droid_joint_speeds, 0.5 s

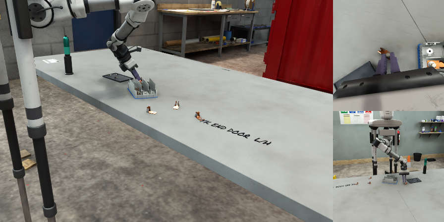R joints 36 103 -124 120 -133 63 117, 734 70 787, 52 -12 -84, -26 -97 -2, 11. Torso joints 648. Base. Camera -193 -1081 1210, 65 65 -38, 72 -70 4

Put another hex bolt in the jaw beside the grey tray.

[0.00, -0.04, -0.03, 0.00, -0.10, 0.02, 0.05, 1.00, 0.000, 0.000, 0.000, 0.000]
